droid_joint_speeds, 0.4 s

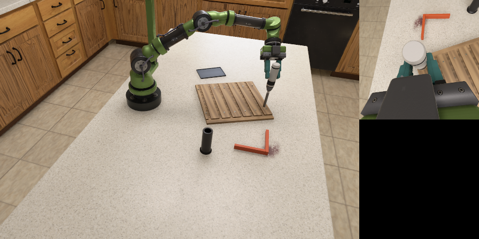R joints -28 54 -9 46 -71 106 68, 564 92 196, 18 -68 -71, -96 -26 0, 33. Camera 465 -930 772, -22 72 -66, 95 30 1

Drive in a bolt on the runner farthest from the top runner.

[0.00, 0.17, -0.05, -0.28, -0.03, 0.14, -0.14, 0.75]
